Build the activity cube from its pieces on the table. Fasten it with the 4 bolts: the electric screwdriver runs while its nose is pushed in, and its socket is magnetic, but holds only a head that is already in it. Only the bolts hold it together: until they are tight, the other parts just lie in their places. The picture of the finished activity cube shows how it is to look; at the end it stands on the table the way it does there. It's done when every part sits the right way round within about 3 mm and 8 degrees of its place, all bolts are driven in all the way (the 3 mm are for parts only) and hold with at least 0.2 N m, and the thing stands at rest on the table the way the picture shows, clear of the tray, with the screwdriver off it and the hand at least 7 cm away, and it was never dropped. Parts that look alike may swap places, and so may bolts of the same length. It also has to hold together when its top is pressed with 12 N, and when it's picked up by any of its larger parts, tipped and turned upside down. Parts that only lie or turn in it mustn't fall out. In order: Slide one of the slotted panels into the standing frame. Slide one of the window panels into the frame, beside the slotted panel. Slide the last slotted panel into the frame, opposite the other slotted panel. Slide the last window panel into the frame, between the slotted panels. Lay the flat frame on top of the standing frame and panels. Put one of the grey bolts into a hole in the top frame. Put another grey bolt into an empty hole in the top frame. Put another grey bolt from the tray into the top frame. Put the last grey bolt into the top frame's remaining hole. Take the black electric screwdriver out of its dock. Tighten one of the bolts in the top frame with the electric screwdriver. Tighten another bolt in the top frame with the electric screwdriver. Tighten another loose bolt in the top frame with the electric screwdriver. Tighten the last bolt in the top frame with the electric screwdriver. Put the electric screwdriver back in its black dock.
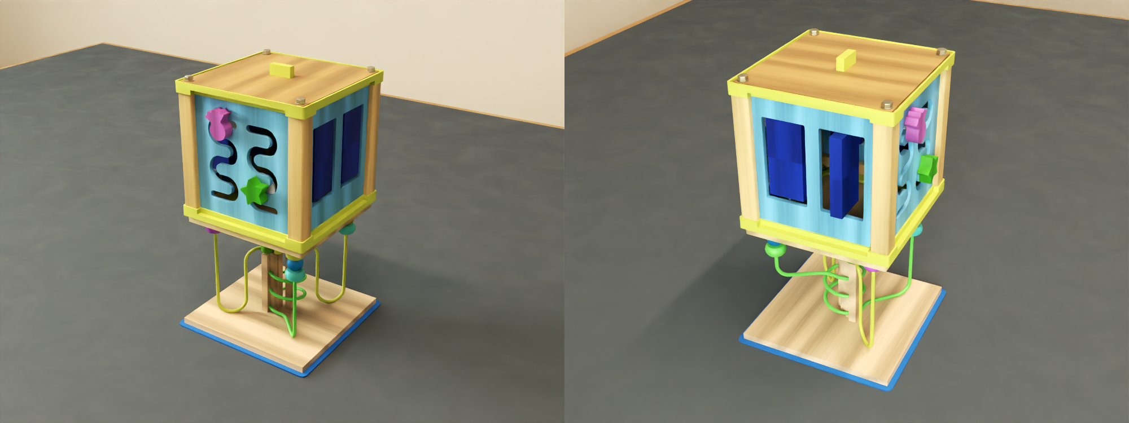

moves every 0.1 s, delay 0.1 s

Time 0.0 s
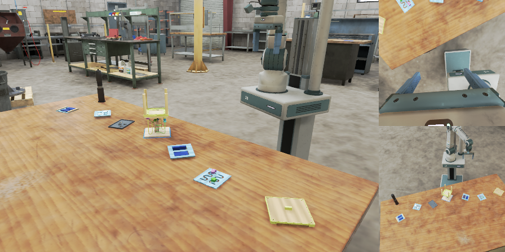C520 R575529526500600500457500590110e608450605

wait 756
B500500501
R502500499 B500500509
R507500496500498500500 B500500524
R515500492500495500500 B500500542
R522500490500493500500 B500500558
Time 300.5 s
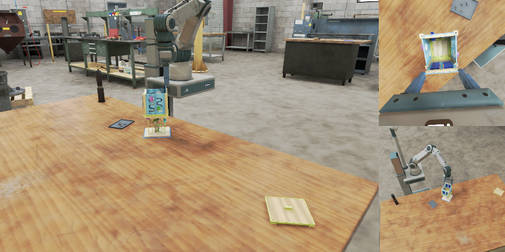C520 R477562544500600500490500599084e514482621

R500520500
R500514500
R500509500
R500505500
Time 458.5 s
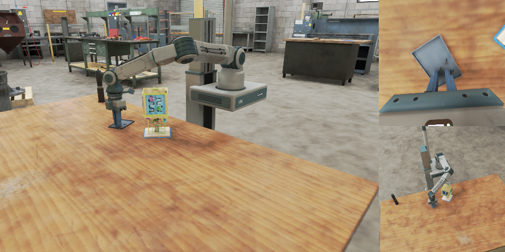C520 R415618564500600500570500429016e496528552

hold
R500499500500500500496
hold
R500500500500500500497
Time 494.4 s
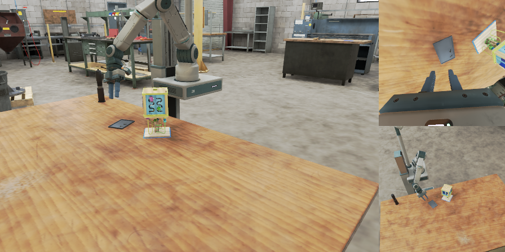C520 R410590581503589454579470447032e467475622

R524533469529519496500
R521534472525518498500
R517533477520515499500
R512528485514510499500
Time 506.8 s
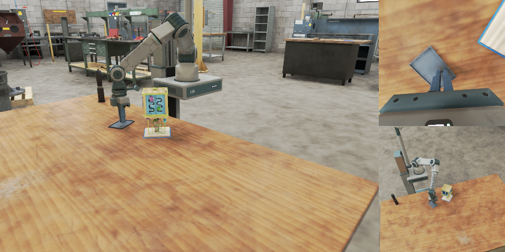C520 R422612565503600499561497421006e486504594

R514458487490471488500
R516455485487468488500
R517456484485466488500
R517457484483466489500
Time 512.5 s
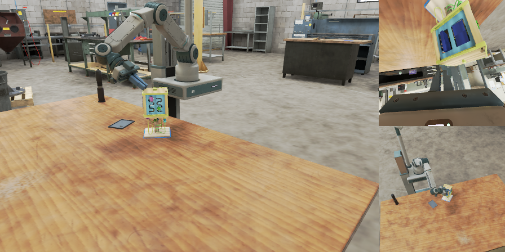C520 R457564529577554465547489587006e461491609

R500505501
R500504501
R499503500
R500502500
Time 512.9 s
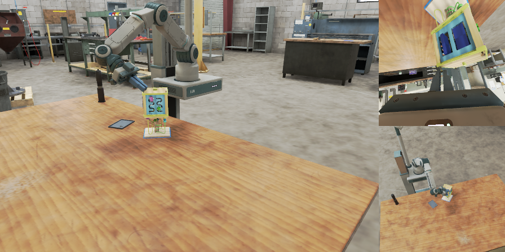C520 R457565529577554465547489587006e462491609

R500501500499500499500
R501501500498500497500
R500501500497500493500
R499501501495500489500
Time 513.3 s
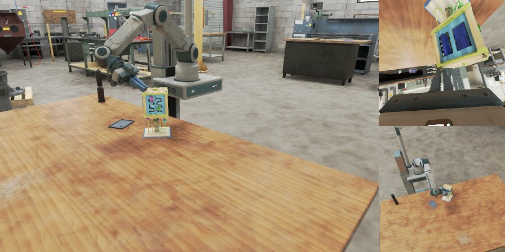C520 R457566529579549464547489588006e460493609

R497500501493500486500
R497500501492500485500
R497500501493500485500
R497500502494500486500
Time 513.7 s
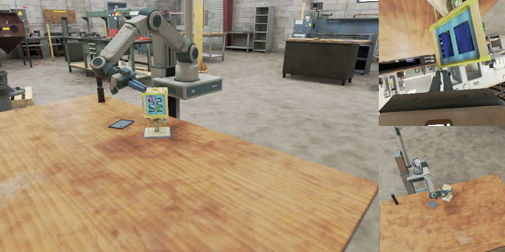C520 R456566530586531460545489589006e454498609

R497499501495500489500
hold
hold
hold
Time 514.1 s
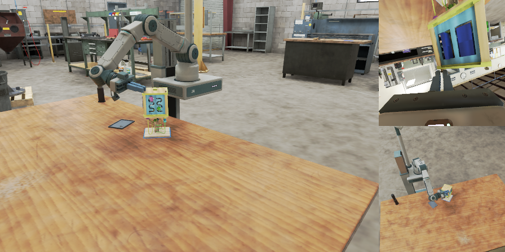C520 R455566530589518459543488589006e448504609

hold
hold
hold
hold
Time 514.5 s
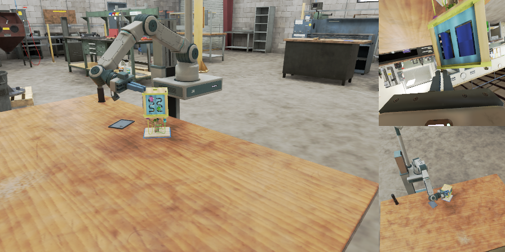C520 R455566530589518459543488589006e448504609

hold
hold
hold
R499501500499500501500
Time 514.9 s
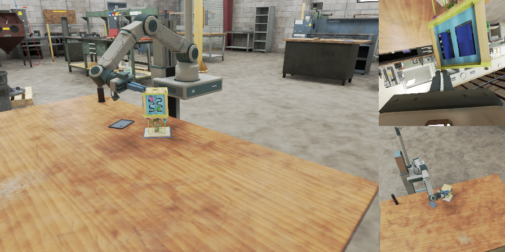C520 R455566530589518459543488589006e448504609

R499502501496499501500
R499503501496499501500
R498503501
hold
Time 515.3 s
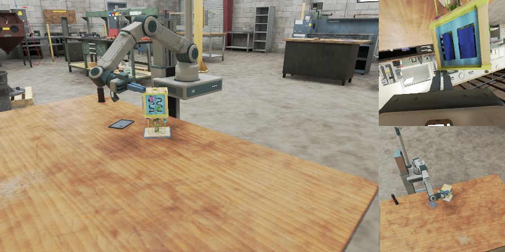C520 R455566530590517459542492590006e448505609

R498502500500500501500
hold
hold
hold
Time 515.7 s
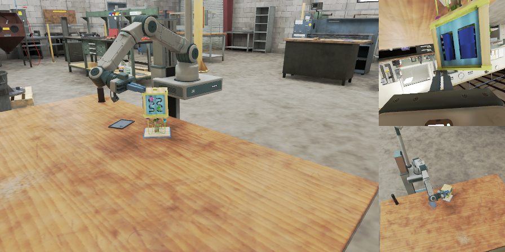C520 R455566530590517459542493590006e448505608

hold
hold
hold
hold
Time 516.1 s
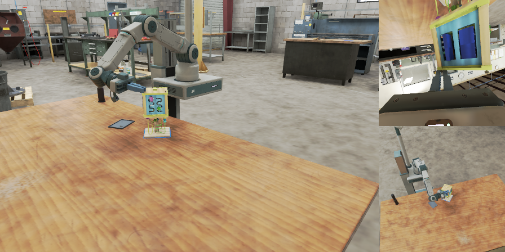C520 R455566530590516459542493590006e448505608

hold
hold
hold
hold
hold
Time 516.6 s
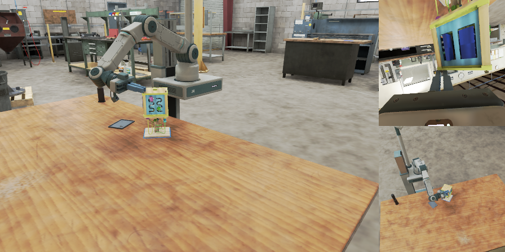C520 R455566530590516459542493590006e448505608

hold
hold
hold
hold
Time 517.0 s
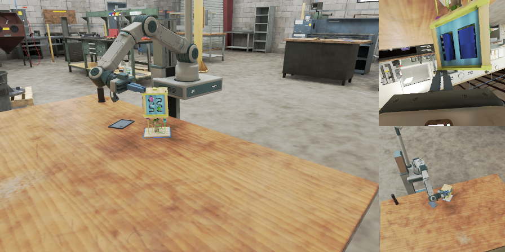C520 R455566530590516459542493590006e448505608

hold
hold
hold
hold
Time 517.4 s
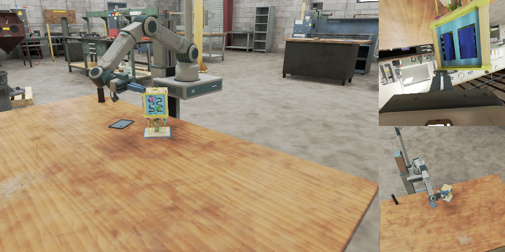C520 R455566530590516459542493590006e448505608

hold
hold
hold
hold
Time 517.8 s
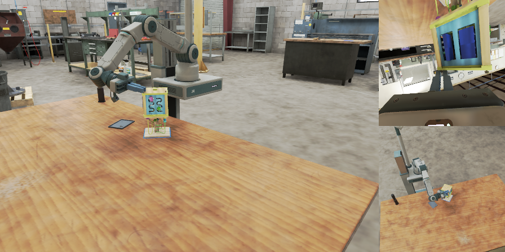C520 R455566530590516459542493590006e448505608

hold
hold
hold
hold
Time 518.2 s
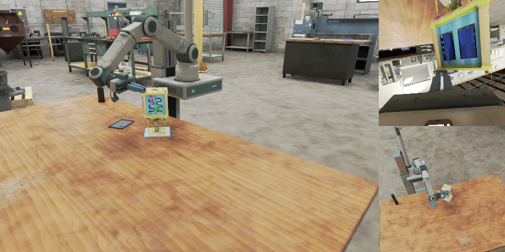C520 R455566530590516459542493590006e448505608

hold
hold
hold
hold
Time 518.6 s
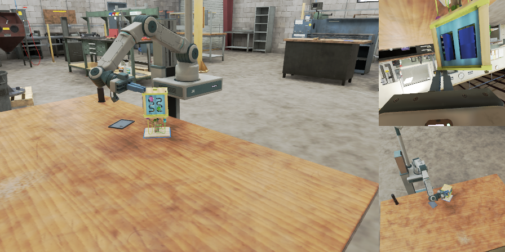C520 R455566530590517459542493590006e448505608

hold
hold
hold
hold
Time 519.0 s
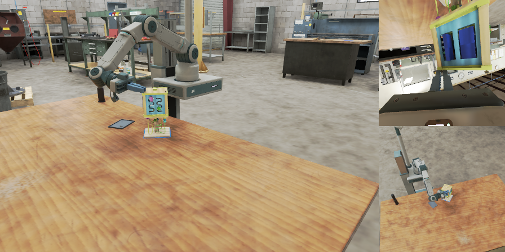C520 R455566530590517459542493590006e448505608

hold
hold
hold
hold
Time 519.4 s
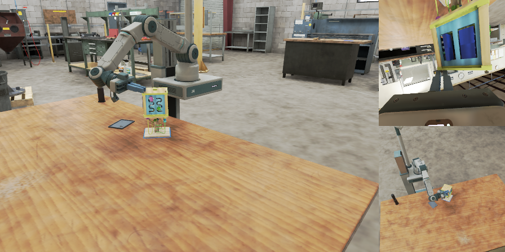C520 R455566530590517459542493590006e448505608

hold
hold
hold
hold
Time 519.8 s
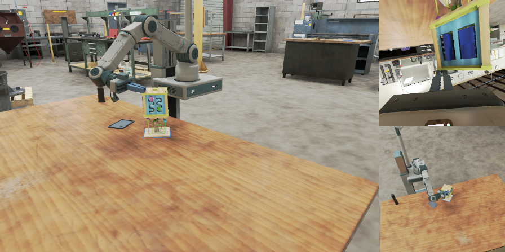C520 R455566530590517459542493590006e448505608

hold
hold
hold
hold
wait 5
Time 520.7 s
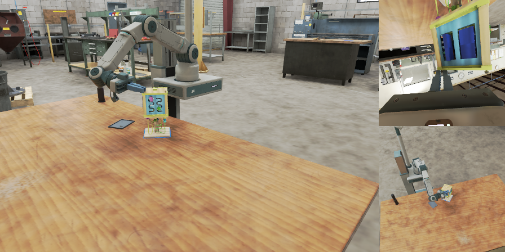C520 R455566530590517459542493590006e448505608

hold
hold
hold
hold
hold
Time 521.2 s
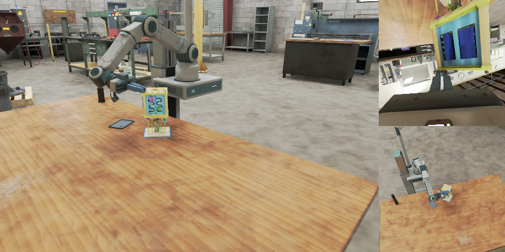C520 R455566530590517459542493590006e448505608

hold
hold
hold
hold
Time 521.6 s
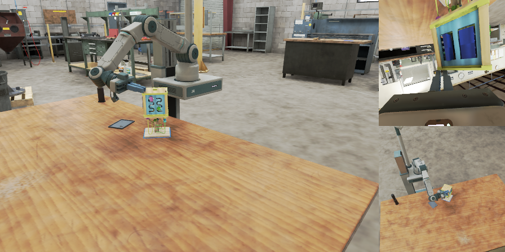C520 R455566530590517459542493590006e448505608

hold
hold
R499502501
hold
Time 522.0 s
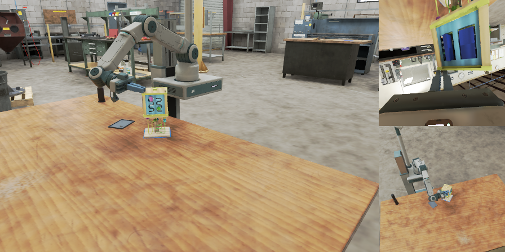C520 R455566530590517459542493590006e448505608

hold
hold
hold
hold
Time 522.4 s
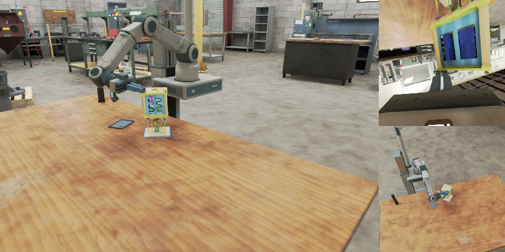C520 R455566530590517459542493590006e448505609

hold
hold
hold
hold
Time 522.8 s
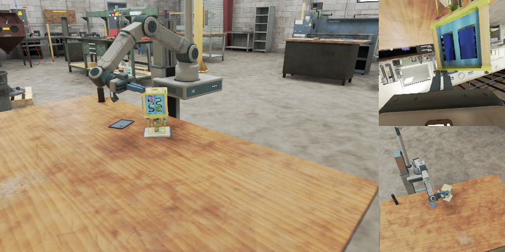C520 R455566530590517459542493590006e448505609

hold
hold
hold
hold
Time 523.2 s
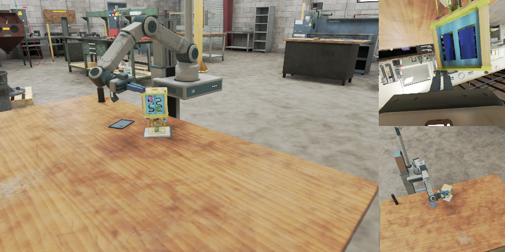C520 R455566530590517459542493590006e448505609

hold
hold
hold
hold
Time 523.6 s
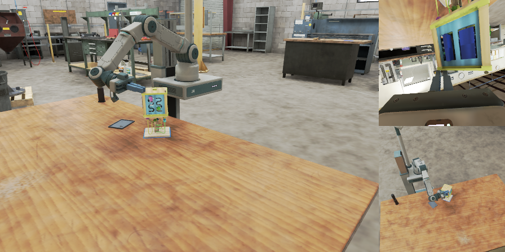C520 R455566530590517459542493590006e448505609

R500502501501500501508
hold
hold
hold
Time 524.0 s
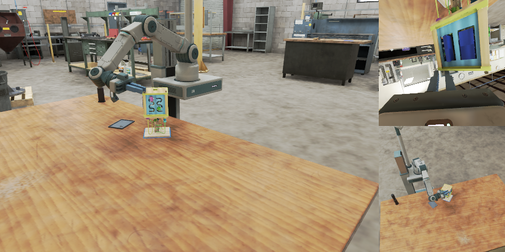C520 R455567530590517459543493590014e448505609

hold
R500497500499500501500
R500494501498500502500
R497491504495498506500
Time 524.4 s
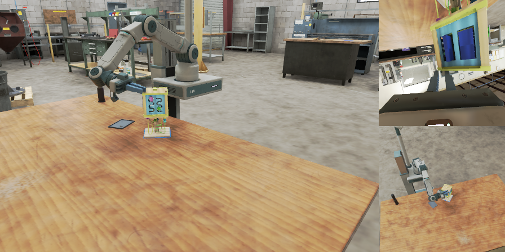C520 R455566530589518459543494590014e448504609

R493491507490496511518
R488493511484494518500
R484497513479492524500
R483502515477489527500
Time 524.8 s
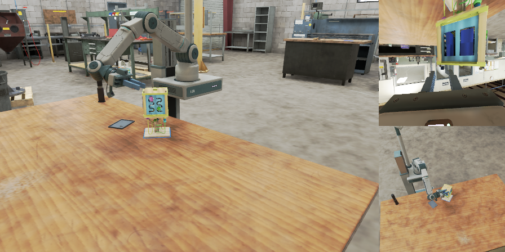C520 R452563533588525460538512592032e449500611

R483507515476486529500
R484511514476483529500
R485514512476482529500
R485517511477480528500
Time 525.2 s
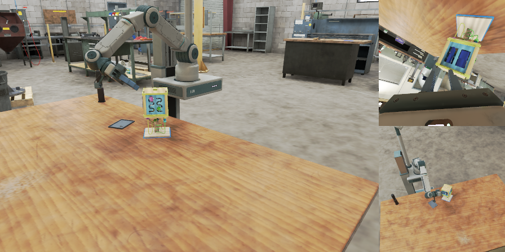C520 R445566539581546464508552585032e451494614

R485519511478478528500
R486521512480476527500
R487522512481475527500
R486522513482473526500
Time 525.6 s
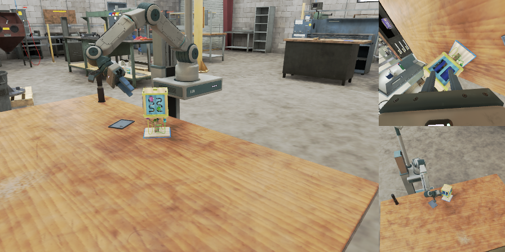C520 R439574543569565469461570560032e452491615

R486522513484471525500
R485523512486470525500
R486523511487469524500
R486521511488468523500
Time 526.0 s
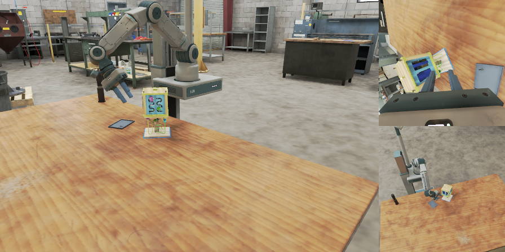C520 R433583548554581476421558519032e454489615

R486520511490467522500e509498497
R486520511492466522500
R486520512494465521500
R485520513496464520500
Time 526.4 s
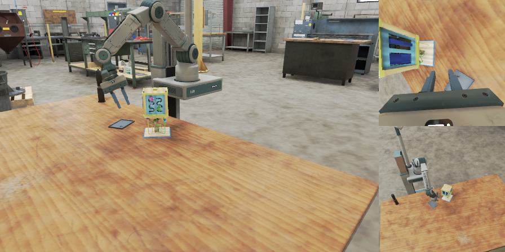C520 R426592553533593485410526465032e457488615

R486521513498463519500
R487521512500463517500
R487520511501465516500
R488520509502470514500
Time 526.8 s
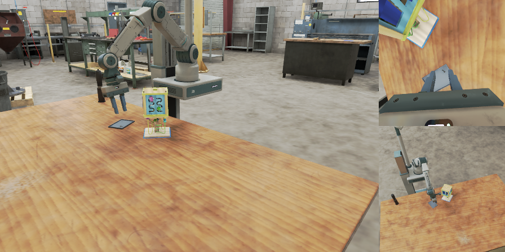C520 R421600557516599494432507427032e459488613

R491520506502477511500
R494520504502485507500
R496519503501492503500
R499515502
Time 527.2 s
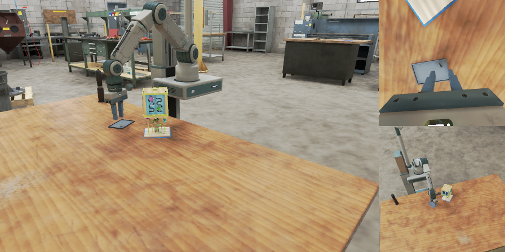C520 R417609560501600500462500408032e459492610

R499510501
R500505501
R500502500
hold
